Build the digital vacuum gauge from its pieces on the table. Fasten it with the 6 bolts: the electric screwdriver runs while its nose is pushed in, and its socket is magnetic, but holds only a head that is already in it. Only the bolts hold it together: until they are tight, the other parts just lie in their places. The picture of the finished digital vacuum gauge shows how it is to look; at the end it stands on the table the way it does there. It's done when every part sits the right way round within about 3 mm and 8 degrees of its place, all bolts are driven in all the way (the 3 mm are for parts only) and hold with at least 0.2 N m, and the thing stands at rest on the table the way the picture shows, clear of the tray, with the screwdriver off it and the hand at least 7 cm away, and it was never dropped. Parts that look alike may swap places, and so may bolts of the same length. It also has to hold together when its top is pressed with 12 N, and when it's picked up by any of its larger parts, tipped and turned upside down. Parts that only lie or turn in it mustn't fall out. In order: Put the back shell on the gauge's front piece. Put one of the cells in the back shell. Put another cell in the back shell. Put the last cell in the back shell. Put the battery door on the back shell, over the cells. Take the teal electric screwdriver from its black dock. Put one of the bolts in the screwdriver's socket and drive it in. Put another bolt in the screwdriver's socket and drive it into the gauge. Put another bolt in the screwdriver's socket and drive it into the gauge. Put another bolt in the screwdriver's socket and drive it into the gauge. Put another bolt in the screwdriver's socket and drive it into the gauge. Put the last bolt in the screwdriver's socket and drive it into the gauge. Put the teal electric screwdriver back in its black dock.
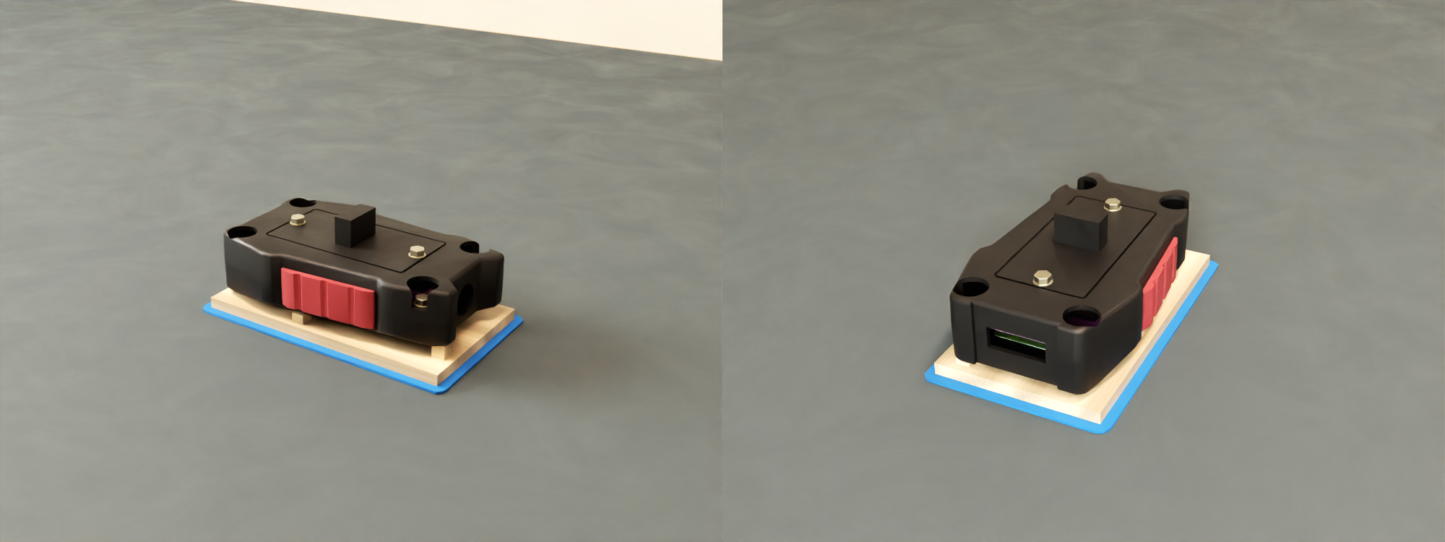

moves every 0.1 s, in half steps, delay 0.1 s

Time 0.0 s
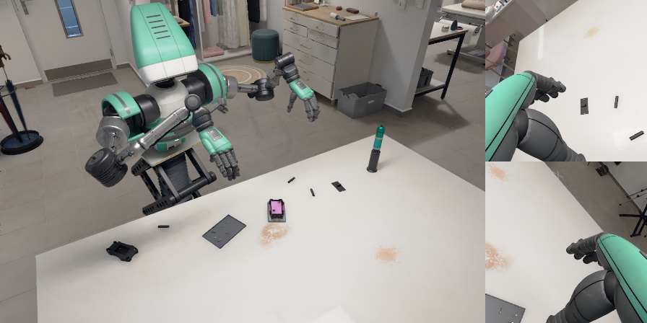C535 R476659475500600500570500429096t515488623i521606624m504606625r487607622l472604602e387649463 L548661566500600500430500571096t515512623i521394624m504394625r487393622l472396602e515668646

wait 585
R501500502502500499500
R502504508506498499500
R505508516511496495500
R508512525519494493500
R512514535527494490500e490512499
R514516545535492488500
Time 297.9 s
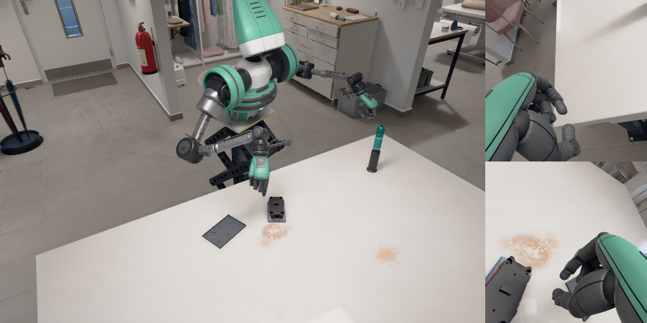C535 R509712506499600495495495400005t515532624i515562626m506544574r491540566l479539559e434695554 L649717654500600500425500567006t518468607i518438608m506456574r490460566l478461559e578678734

B497487496
B495479494
B494473493
B493466491
B491461489
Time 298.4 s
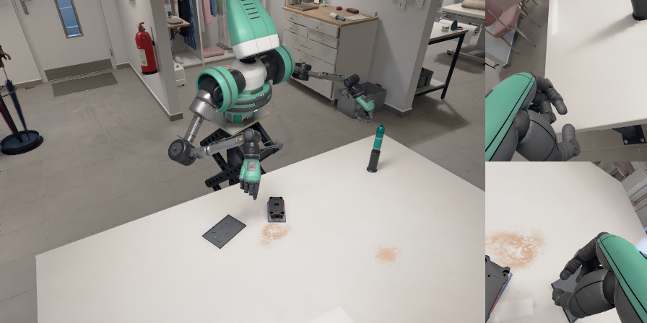C535 R497712499498600495493495400005t515532624i515562626m506544574r491540566l479539559e422695549 L640717643500600500427500568006t518468607i518438608m506456574r490460566l478461559e570678726

B490455488
B489451487
B488447485
B487445484
B487442484
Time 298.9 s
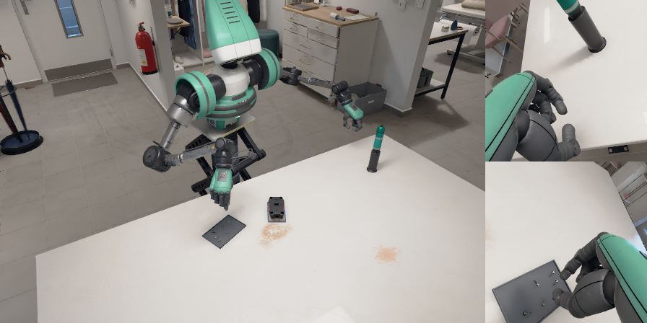C535 R468712484498600496488495401005t515532624i515562626m506544574r491540566l479539559e396695537 L618717621500600500430500572006t518468607i518438608m506456574r490460566l478461559e552678707

B487441484
B487441484
B487442484
B487444485
B488447485
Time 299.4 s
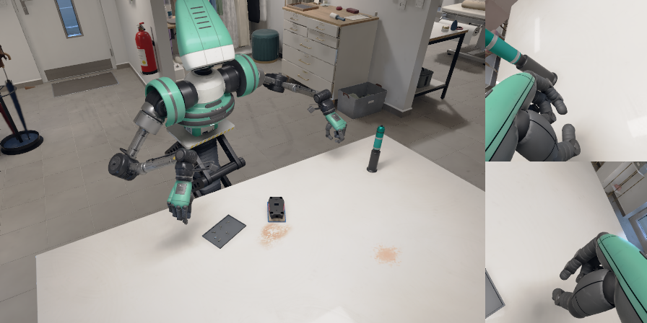C535 R433712468498600496482496402005t515532624i515562626m506544574r491540566l479539559e364695526 L591717597500600500435500576006t518468607i518438608m506456574r490460566l478461559e530678686

B489450486
B490454487
B491460489
B492466490
B493471492
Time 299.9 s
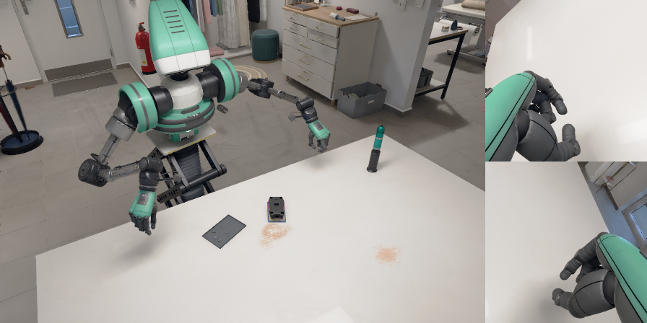C535 R406712457498600496478496403005t515532624i515562626m506544574r491540566l479539559e340695518 L569717579500600500438500578006t518468607i518438608m506456574r490460566l478461559e513678671

B495478494
B497485496
hold
hold
hold
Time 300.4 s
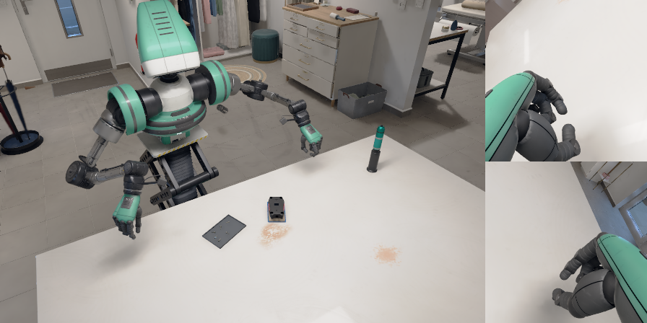C535 R398712454498600496476496403005t515532624i515562626m506544574r491540566l479539559e333695516 L563717574500600500439500579006t518468607i518438608m506456574r490460566l478461559e508678667

hold
hold
hold
hold
hold
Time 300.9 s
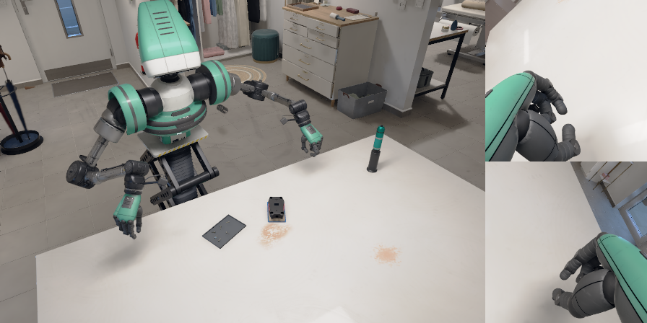C535 R398712455498600496476496403005t515532624i515562626m506544574r491540566l479539559e333695516 L563717574500600500439500579006t518468607i518438608m506456574r490460566l478461559e508678667

hold
hold
hold
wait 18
Lt505497501i499494504m500500503
Lt522488503i500475512m500499521r500501511l501501503
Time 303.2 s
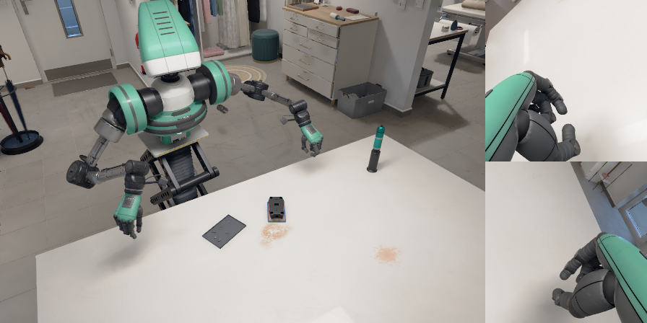C535 R399712455498600496476495403005t515532624i515562626m506544574r491540566l479539559e333695516 L563717574500600500439500579006t519468607i518437609m506456575r490460566l478461559e508678667

Lt540473498i506440503m498464549r497486540l499499520
Lt542459486i514430485m498411538r492440552l488471543
Lt528456476i515447474m501396501r488399519l475428529
Lt511471481i510479483r491414489l473423501
Li505493491m502470477l484451482
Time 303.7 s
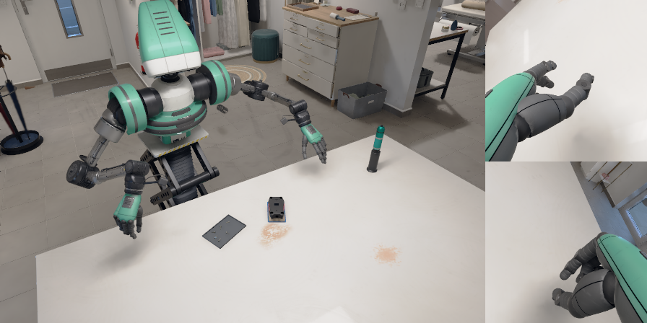C535 R399712455498600496476495403005t515532624i515562626m506544574r491540566l479539559e333695516 L563717574500600500439500579048t571418590i532357597m505353609r479367609l456396599e508678667

Lt497495497i502497496m500490489r498485484l496483486
Ll499493493
Ll499496495
Lt500499500
hold
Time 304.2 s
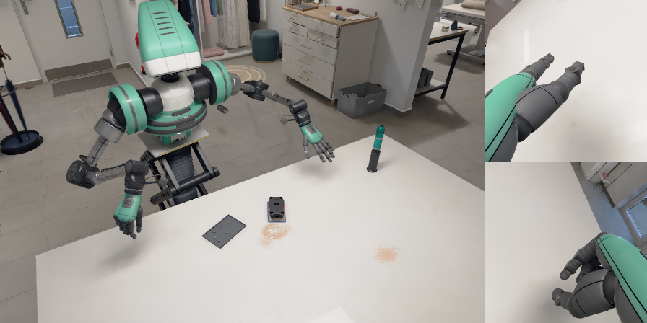C535 R399712455498600496476495403005t515532624i515562626m506544574r491540566l479539559e333695516 L563717574500600500439500579049t569413587i534354593m505343598r477352593l451378584e508678667

hold
hold
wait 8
L501496494496500500500
L503490482488502500500
L506480464478504502500
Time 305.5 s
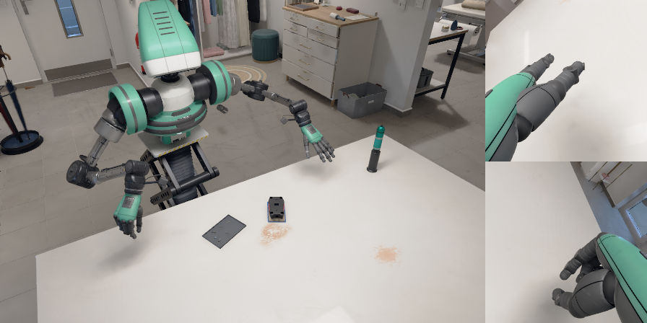C535 R399712455498600496476495403005t515532624i515562626m506544574r491540566l479539559e333695516 L564716573500600497439503579049t569412587i534354593m505343598r477352593l452379585e508679667

L511468449466506502500e505508490
L517452436454504502500
L525434426443502502500e507512481
L533412421433500501500e509514476
L547390427425494499500e509516473
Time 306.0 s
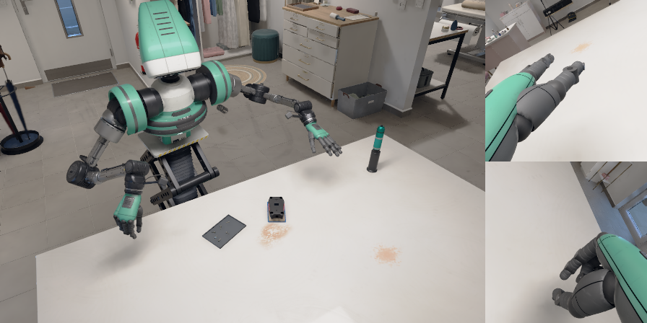C535 R399712455498600496476495403005t515532624i515562626m506544574r491540566l479539559e333695516 L569702554498590456442534574049t569412587i534354593m505343598r477352593l451378585e510681662

L561372439417486499500e508522467
L579358456413478500500e510522463
L595352479411468501500e514520458
L610358507412460505500e515518456
L620370534416452509500
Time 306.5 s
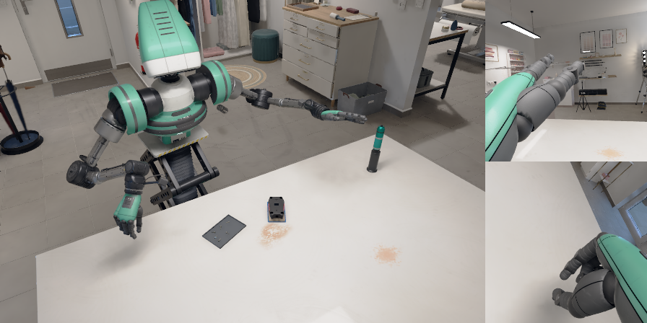C535 R399712455498600496476495403005t515532624i515562626m506544574r491540566l479539559e333695516 L591665544514537408432571518049t569412587i534354593m505343598r477352593l451378585e514686653

L627394561421444516500e515510451
L624422576428440521500e516508450
L621454586437440527500
L610486587445442533500
L594510581453446538500
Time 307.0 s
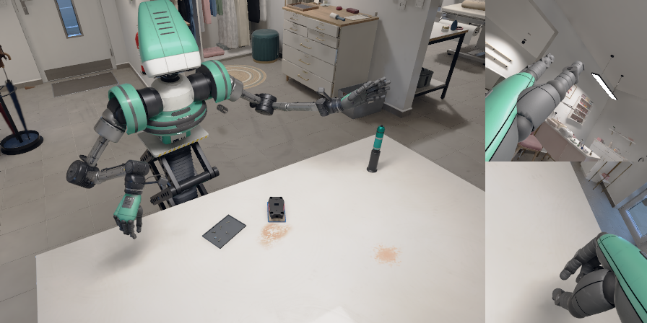C535 R399712455498600496476495403005t515532624i515562626m506544574r491540566l479539559e333695516 L623646563557489419430546445049t569412587i534354593m505343598r477352593l451378585e518687641

L576530571462450542500
L557540559470458539500e514496461
L542544545478466537500
L529540532484474531500e510492475
L518532522488480526500
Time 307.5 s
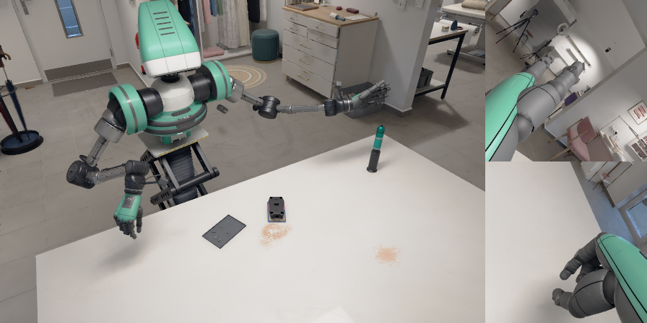C535 R399712455498600496476495403005t515532624i515562626m506544574r491540566l479539559e333695516 L638655578584495445446507416049t569412587i534354593m505343598r477352593l451378584e521686632

L510522513494488518500
L504512507496494509500
hold
hold
hold
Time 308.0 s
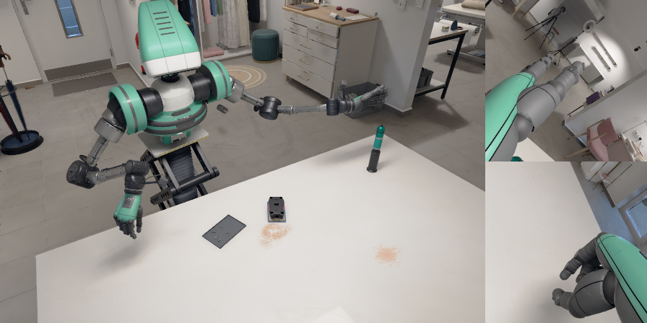C535 R399712455498600496476495403005t515532624i515562626m506544574r491540566l479539559e333695516 L639659580587500450450500413049t569412587i534354593m505343598r477352593l451377584e522685630

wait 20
L500500500
L502516499
L503540498
L502574496e488516500
L503598493
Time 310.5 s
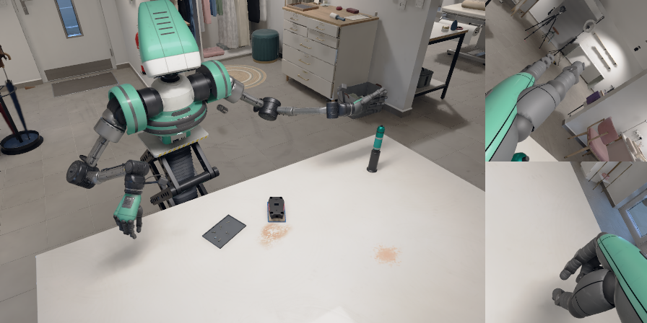C535 R399712455498600496476495403005t515532624i515562626m506544574r491540566l479539559e333695516 L640666580587500450450500413049t569412587i534354593m505343598r477352593l451377584e520687629

L505606490
L508600486
L513574476
L520544464
L523518460
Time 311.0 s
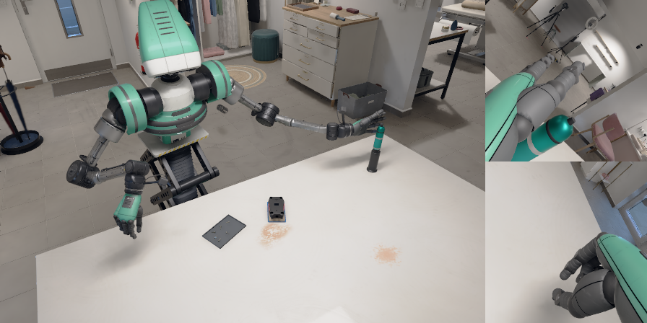C535 R399712455498600496476495403005t515532624i515562626m506544574r491540566l479539559e333695516 L643688574587500450450500413049t569412587i534354593m505343598r477352593l451377583e519690621

L520506464
L517500473
L514498480
L508498490
hold
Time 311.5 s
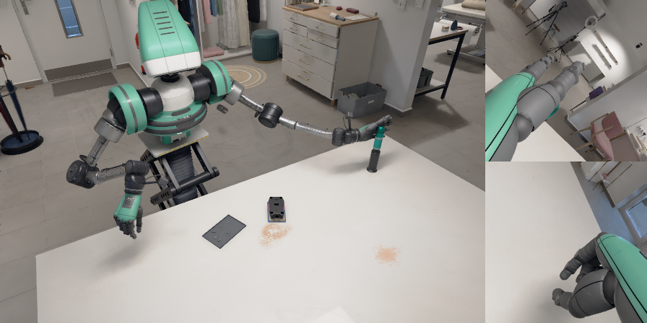C535 R399712455498600496476495403005t515532624i515562626m506544574r491540566l479539559e333695516 L647688568587500450450500413049t569412587i534354593m505343598r477352593l451377583e521685611

L500500500
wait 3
Lt500500499i499504505m500501502
Lt499498497i495523517m500514513r501506507l500501500
Lt497495496i491547518m500541522r505525518l504511510
Lt496494496i491555505m499558512r508546517l511532515
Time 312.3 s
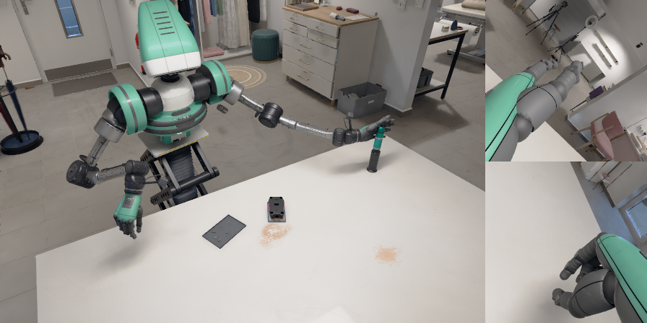C535 R399712455498600496476495403005t515532624i515562626m506544574r491540566l479539559e333695516 L647688568587500450450500413024t568410584i529380611m505362614r479362603l452381588e521685611

Lt496495497m499553498r508556505l515546507
Lr505540495l511536497
Li499506497m500511496l505518494
Lm500503499r500507497
Ll501504497
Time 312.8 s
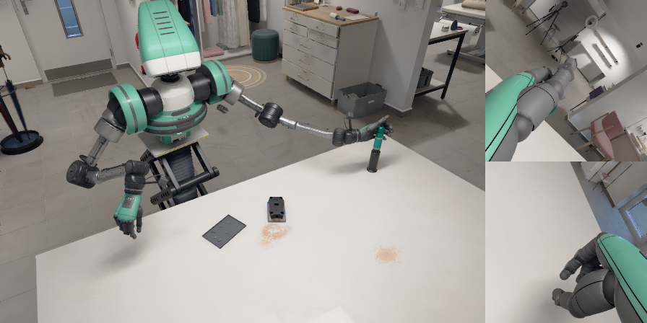C535 R399712455498600496476495403005t515532624i515562626m506544574r491540566l479539559e333695516 L647688568587500450450500413000t564405581i523419605m504415612r487420606l468429593e521685611

Lt501499498i500504498m500505498r500505498l501505497
Li500513493m500515492r501514492l502512492
Li500513493r501513492
Li500511492m501513491r501512491l500499501
Li500509491m501511490r501510490
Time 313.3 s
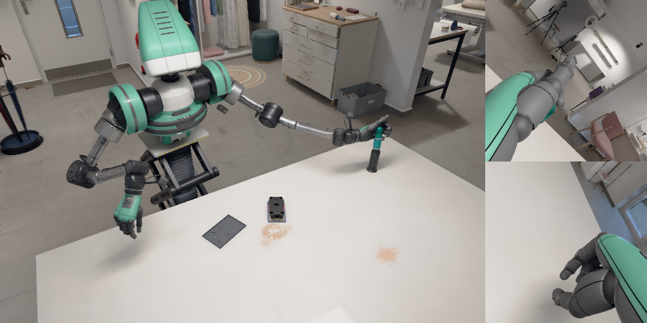C535 R399712455498600496476495403005t515532624i515562626m506544574r491540566l479539559e333695516 L647688568587500450450500413000t565404579i523432598m504429604r487435598l470440586e522685611

Li500508490m500510489r500509490
Li499507490m500508489r500508489
L500498500i500506490m500507489r500506489
Li500506490m500507488r500499502
Li500500501m500507488
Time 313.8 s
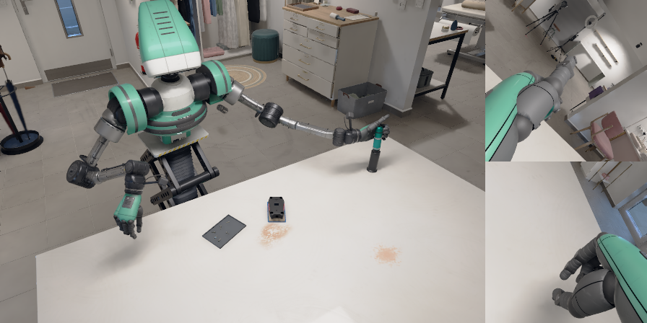C535 R399712455498600496476495403005t515532624i515562626m506544574r491540566l479539559e333695516 L648688568587499450450500413000t565404579i522445582m505445584r488447585l469434590e522685611

Li500500499m500500499r500500499l500504497
Li500500499m500500499r500501499
Lm500501498r500501498l500504497
Li500501498m500501498r500501498l500503498
Li500501497m500501497r500502497l501503498
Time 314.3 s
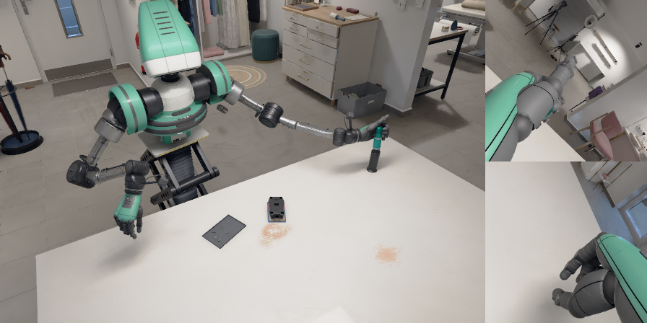C535 R399712455498600496476495403005t515532624i515562626m506544574r491540566l479539559e333695516 L648688568587499450450500413000t565404579i522445582m505447584r488446585l469439586e522685611

L497494499m500501497r500502497l501503498
L497482499i500501497l500503498
L497468499i500501497m500501497r500501497l500502498
L497456499i500501497m500501497r500501498
L498446501501500502500i500501497m500501497r500501498l500501499
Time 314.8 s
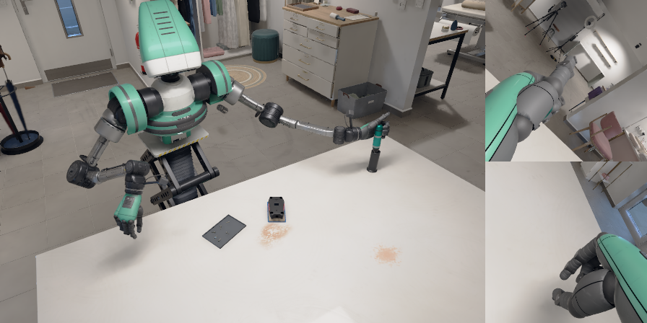C535 R399712455498600496476495403005t515532624i515562626m506544574r491540566l479539559e333695516 L647683568587499450450500413000t565404579i522446581m505448582r488448583l470443583e522685611

L498434501m500501497r500501498l500501499e508490514
L499426503i500501497m500501497
L499422498m500501497r500501498l500501499
L498424497i500501497m500501497r500501498
L500424500m500501497
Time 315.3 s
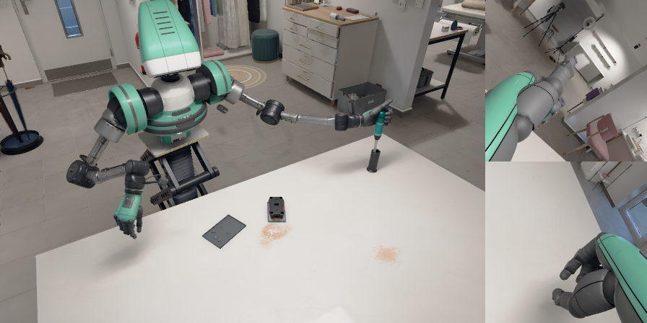C535 R399712455498600496476495403005t515532624i515562626m506544574r491540566l479539559e333695516 L647666567587500450450500413000t565404579i522447580m505449581r488450582l470444582e524682613

L501432502i500501497r500501498l500501499
L501448502m500501497
L500466500i500501497r500501498
Lm500501497r500501498l501501499
Li500501497
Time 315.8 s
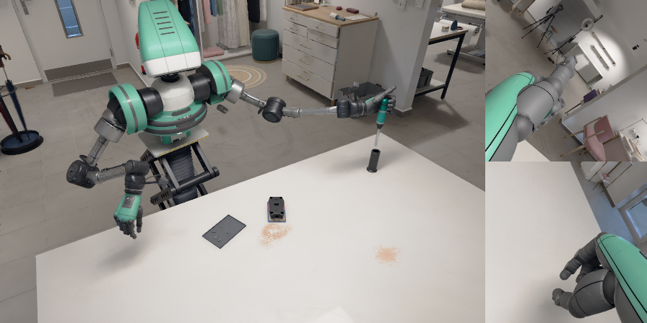C535 R399712455498600496476495403005t515532624i515562626m506544574r491540566l479539559e333695516 L648655567587500450450500413000t565404579i522448579m505451581r488451581l470445582e525679612

Lm500501497r500501497
Li500501497l500501499
Lm500501496r500501497
Li500501497l500501499
Lr500501497l500501499
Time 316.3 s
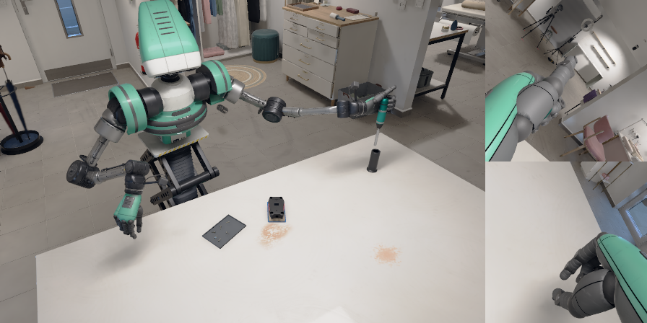C535 R399712455498600496476495403005t515532624i515562626m506544574r491540566l479539559e333695516 L648655567587500450450500413000t565404579i522450579m505452580r488453580l470446580e525679612

Lm500501496
Li500501497l500501499
Lr500501497
Ll500501499
Li500501497
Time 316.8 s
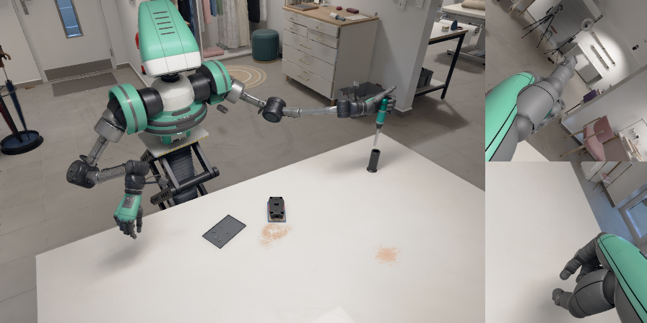C535 R399712455498600496476495403005t515532624i515562626m506544574r491540566l479539559e333695516 L648655567587500450450500413000t566404579i522451578m505453579r488454579l470447580e525679612

Lr500501497l500501499
Li500501496
Ll500501499
Lm500500496r500501497
hold
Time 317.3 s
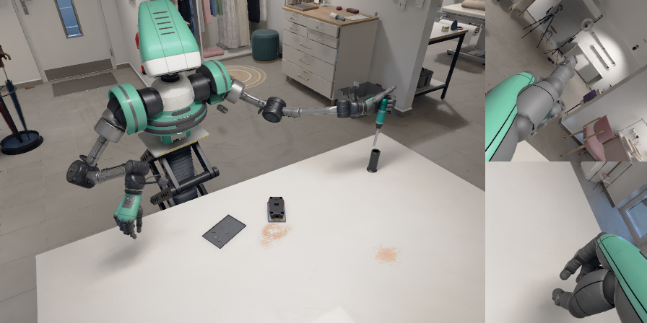C535 R399712455498600496476495403005t515532624i515562626m506544574r491540566l479539559e333695516 L648655567587500450450500413000t566404579i522452578m505453579r488456578l470449579e525679612

Lm500500496l500501499
Lr500501497
Lt498500500m500500496
Lt497499500i500500496m500500496
Lt495498500r500500497
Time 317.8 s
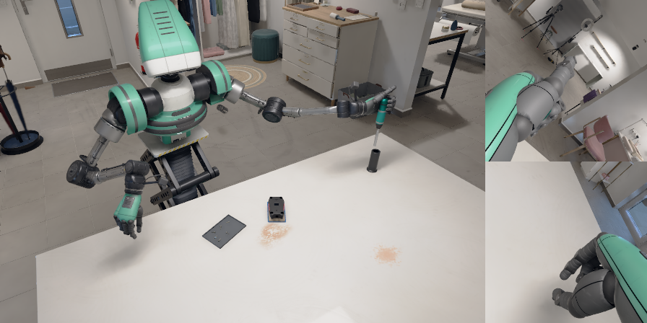C535 R399712455498600496476495403005t515532624i515562626m506544574r491540566l479539559e333695516 L648655567587500450450500413000t563404579i522453577m505455578r488457577l470450579e525679612

Lt494497499i500500496m500500496
Lt494498499i500500496r500500497l500501499
Lt496498499m500500496
Lt497499499i500500496
Lm500500496r500500497l501501499
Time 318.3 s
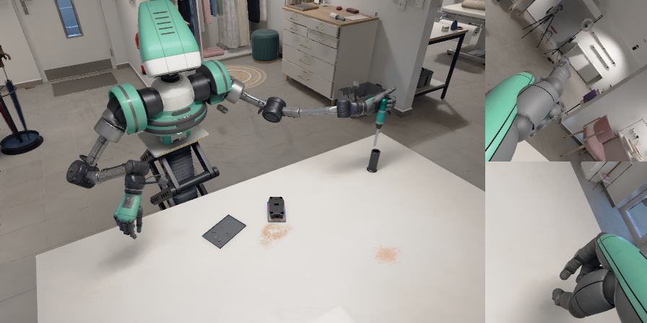C535 R399712455498600496476495403005t515532624i515562626m506544574r491540566l479539559e333695516 L648655567587500450450500413000t556401578i522453576m505455578r488458577l470451578e525679612

hold
Lt499500500i501500496
Lm500500496r500500496l500501499
Li500500496
L498496501501500502500
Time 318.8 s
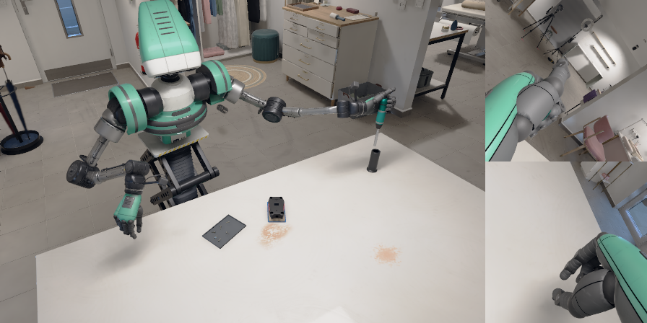C535 R399712455498600496476495403005t515532624i515562626m506544574r491540566l479539559e333695516 L648655567587500450450500413000t554400578i522454576m505456577r488459576l471452578e525679612

Li500500496m500500496r500500496l500501499
hold
Lm500500495
Li500500496r500500496l500501498
hold
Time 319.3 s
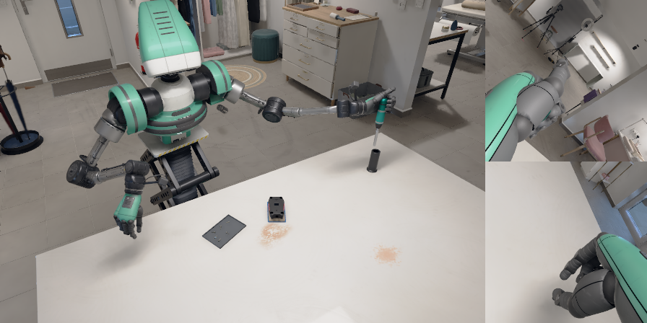C535 R399712455498600496476495403005t515532624i515562626m506544574r491540566l479539559e333695516 L647655567587500450450500413000t554400578i522455575m505457576r489459575l471453578e525679612

hold
Li500500496r500500496
hold
hold
Lr500500496l500501499
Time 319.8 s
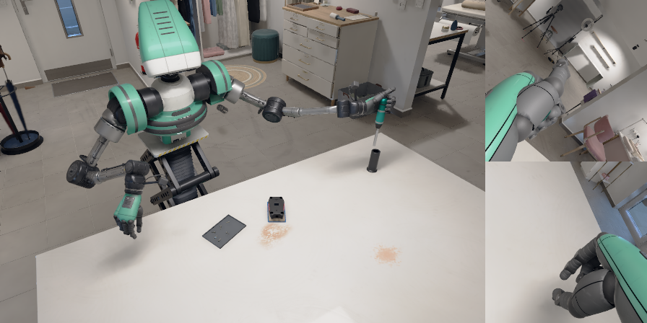C535 R399712455498600496476495403005t515532624i515562626m506544574r491540566l479539559e333695516 L647655567587500450450500413000t554400578i522456575m505458576r489460575l471453577e525679612

Li500500496
Lm500499495
Ll500501498
Li500500496m500499495r500500496
hold
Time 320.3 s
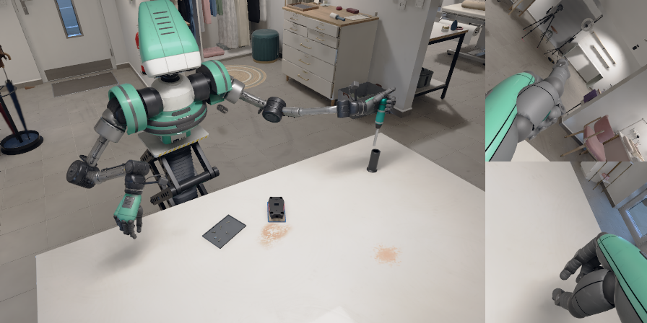C535 R399712455498600496476495403005t515532624i515562626m506544574r491540566l479539559e333695516 L647655567587500450450500413000t554400578i522457575m505458575r489461574l471454577e525679612

Lm500499495
Li500500495r500500496
hold
Lm500499495
Rt499495501i499506501 Lt501500500r500500496
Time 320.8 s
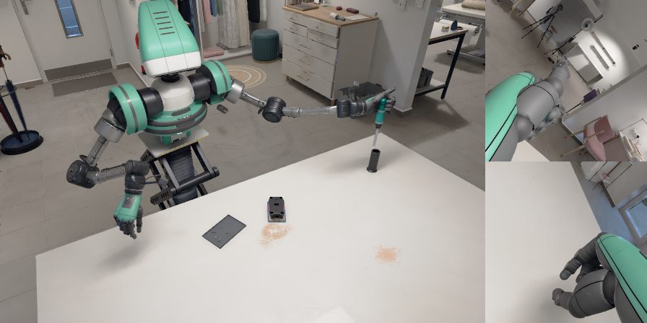C535 R399712455498600496476495403005t515532624i515562626m506544574r491540566l479539559e333695516 L647655567587500450450500413000t554400578i522457574m505459575r489462574l471455576e525679612

Rt499482502i499521502 Lt504501501l500501498
Rt499467501i499534500 Lt507502502
Rt501466499i500535497 Lt508503502r500499495
Rt501473496i501523496 Lt505503501m500499495
hold
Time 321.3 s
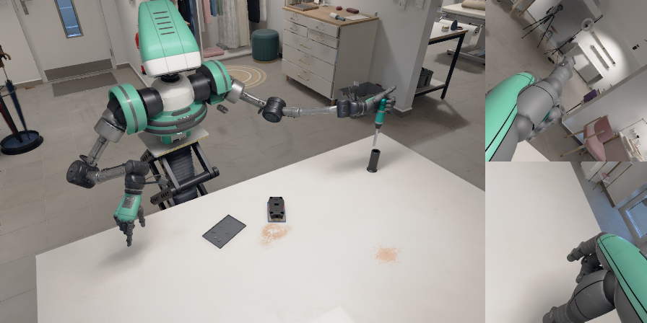C535 R399712455498600496476495403064t515494625i515603624m506544574r491540566l479539559e333695516 L647655567587500450450500413000t565404580i522458574m505460575r489463573l471456576e525679612

hold
hold
hold
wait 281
L499496498e491510477
Le483518457
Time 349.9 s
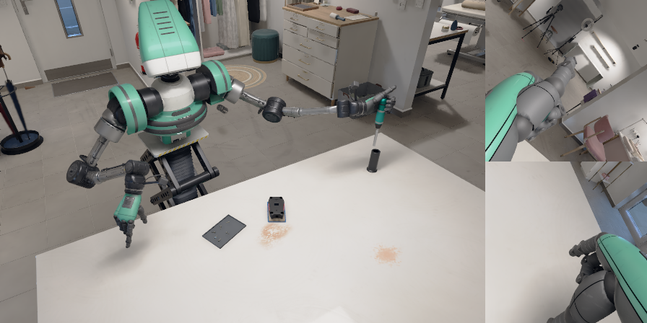C535 R399712455498600496476495403071t515488623i515605624m506544574r491540566l479539559e333695516 L648655567587500450450500413000t564405580i522458574m505460574r489463573l471456576e525680611

Le476520446
L498498501e475514445
Le476508442
Le476500442
Le478494441
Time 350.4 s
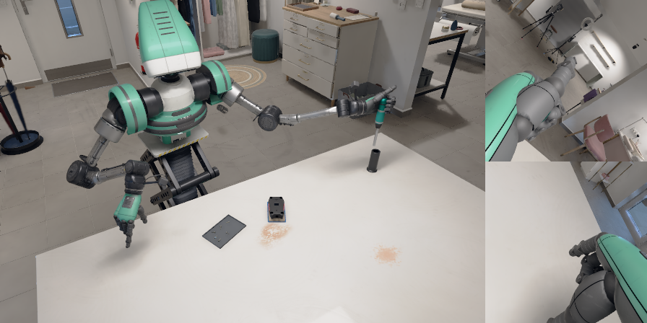C535 R399712455498600496476495403071t515488623i515605624m506544574r491540566l479539559e333695516 L648655567586500450450500413000t564405580i522458574m505460574r489463573l471456576e519683597

Le478488441
Le479482443
Le480474444
Le481468446
Le483464449
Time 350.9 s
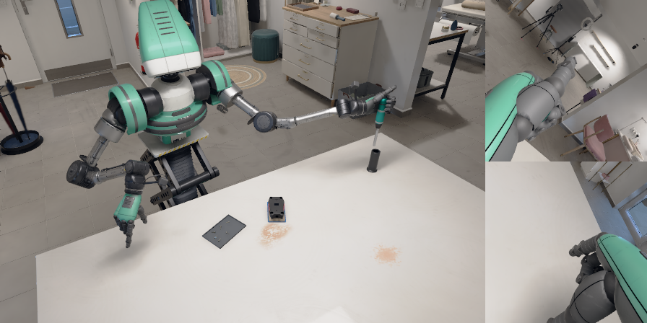C535 R399712455498600496476495403071t515488623i515605624m506544574r491540566l479539559e333695516 L648655567586500450450500414000t564405580i522458574m505460574r489463573l471456576e514678582

Le486460455
Le488456458
Le491454463
L498498501501498502500r500499496e493452469
Le494454475
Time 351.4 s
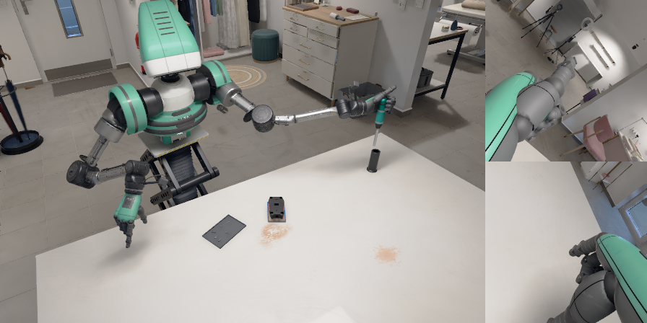C535 R399712455498600496476495403071t515488623i515605624m506544574r491540566l479539559e333695516 L648655567587500450450500413000t564405580i522458574m505460574r489463573l471456576e511667572

L498496501e497458480
L492492502500502500500
L482488497500506500500e486396466
L470488486501510502500m500499495e482374471
L452488468501518502500e478362483
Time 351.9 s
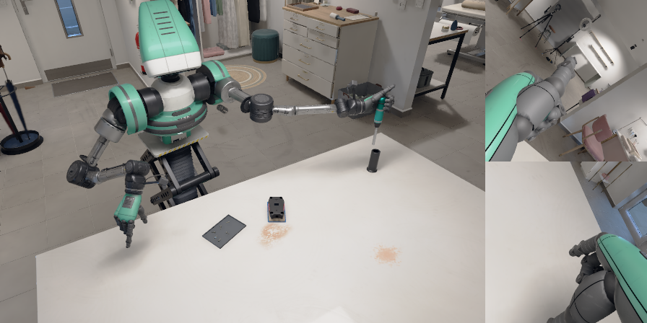C535 R399712455498600496477495403071t515488623i515605624m506544574r491540566l479539559e333695516 L644653567585500447447500415000t564405580i522458574m505460574r489463573l471456576e508647565

L436490462501526502500e475358497
L426486449499532503500i500499495e472368508
Re500502500 L424486448500534504500m500499495r500499496e470394512
L422476449501534502500
L420490453502534503500e471428518
